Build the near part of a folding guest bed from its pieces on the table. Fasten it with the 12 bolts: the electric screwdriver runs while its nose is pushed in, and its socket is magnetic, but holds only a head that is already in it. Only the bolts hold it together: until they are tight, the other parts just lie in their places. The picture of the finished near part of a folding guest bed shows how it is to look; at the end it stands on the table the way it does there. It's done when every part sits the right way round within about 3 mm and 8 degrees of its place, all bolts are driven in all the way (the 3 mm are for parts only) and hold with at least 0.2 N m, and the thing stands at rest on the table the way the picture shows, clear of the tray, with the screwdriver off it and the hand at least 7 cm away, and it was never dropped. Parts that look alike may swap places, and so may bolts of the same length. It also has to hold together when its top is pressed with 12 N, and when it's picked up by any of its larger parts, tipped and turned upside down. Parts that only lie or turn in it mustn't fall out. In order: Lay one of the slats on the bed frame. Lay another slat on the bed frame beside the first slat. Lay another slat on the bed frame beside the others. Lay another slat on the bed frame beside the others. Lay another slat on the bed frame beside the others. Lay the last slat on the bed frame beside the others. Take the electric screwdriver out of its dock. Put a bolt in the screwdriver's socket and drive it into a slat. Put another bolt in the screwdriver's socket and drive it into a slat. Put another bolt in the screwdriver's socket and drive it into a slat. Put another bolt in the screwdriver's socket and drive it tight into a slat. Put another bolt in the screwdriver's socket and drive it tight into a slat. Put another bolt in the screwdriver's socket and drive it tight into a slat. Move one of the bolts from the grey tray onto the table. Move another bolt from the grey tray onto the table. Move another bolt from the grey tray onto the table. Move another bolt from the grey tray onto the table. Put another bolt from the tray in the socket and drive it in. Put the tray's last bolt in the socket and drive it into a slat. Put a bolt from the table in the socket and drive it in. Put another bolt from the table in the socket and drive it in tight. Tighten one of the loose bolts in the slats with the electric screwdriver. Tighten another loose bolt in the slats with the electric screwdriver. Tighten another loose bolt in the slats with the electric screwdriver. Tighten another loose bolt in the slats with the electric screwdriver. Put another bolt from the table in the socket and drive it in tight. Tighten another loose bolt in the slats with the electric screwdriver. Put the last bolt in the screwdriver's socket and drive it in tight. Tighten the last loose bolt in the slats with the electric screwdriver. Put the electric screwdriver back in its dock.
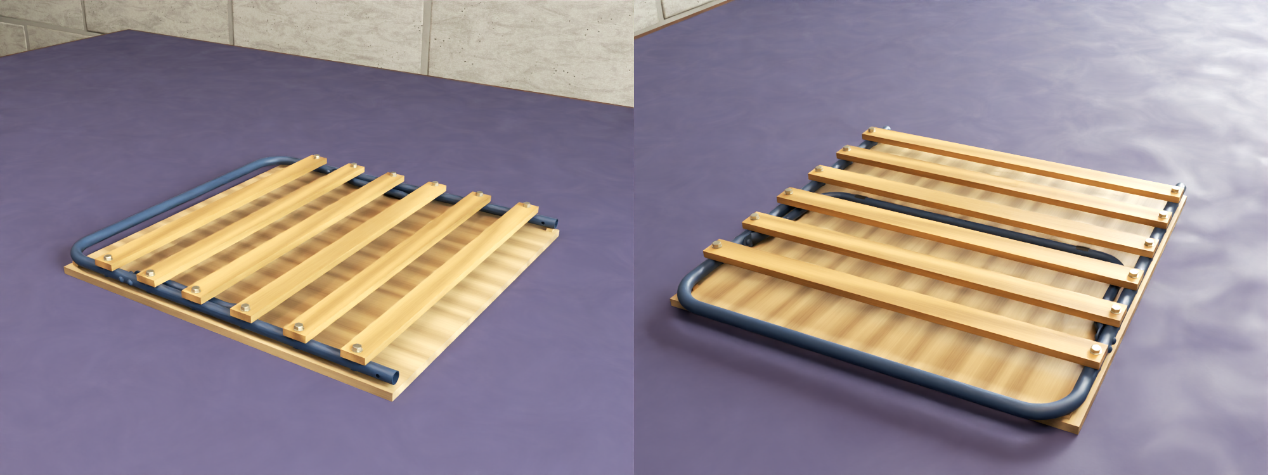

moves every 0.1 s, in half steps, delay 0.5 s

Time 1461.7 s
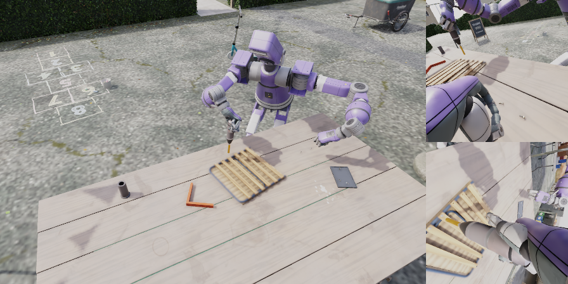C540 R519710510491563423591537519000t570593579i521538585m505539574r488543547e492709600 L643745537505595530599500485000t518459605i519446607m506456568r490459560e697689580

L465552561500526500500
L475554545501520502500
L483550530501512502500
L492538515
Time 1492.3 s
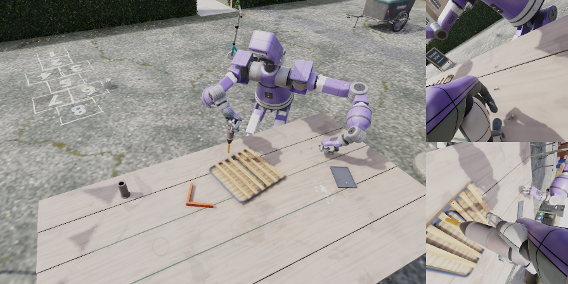C540 R519710510491563423591537519000t570593579i521538585m505539574r488543547e492709599 L656759531499600501582501442004t517467606i518439608m506457574r490460566e697690578

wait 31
L501496497
L503480492500494500500
L506460484502486499500
L510446471504476498500
L512442456507466497500
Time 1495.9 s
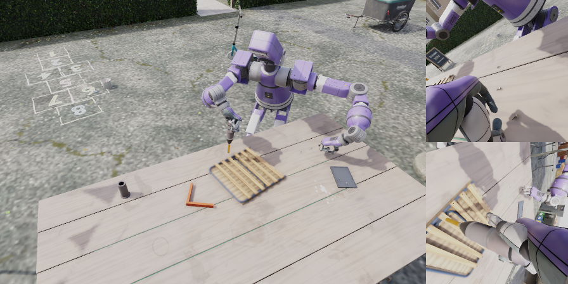C540 R519710510491563423591537519000t570593579i521538585m505539574r488543547e492709599 L656758530500600501582501442004t517467606i518439608m506457574r490460566e697690578

L517452443509456496500
L519464433511448495500
L519476429512444497500
L517486430511442499500e479506470
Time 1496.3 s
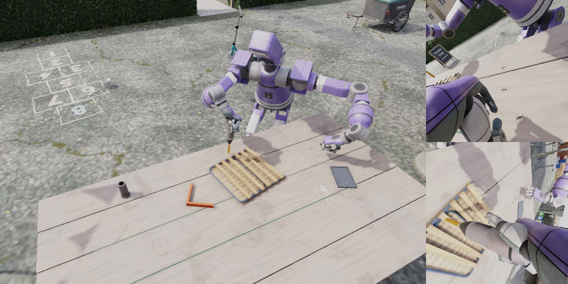C540 R519710510491563423591537519000t570593579i521538585m505539574r488543547e492709599 L657751527500600502587501451004t517467606i518439608m506457574r490460566e697689578

L516496431511440499500
L515504433511442499500
L514512431512442501500
L512514432510442502500
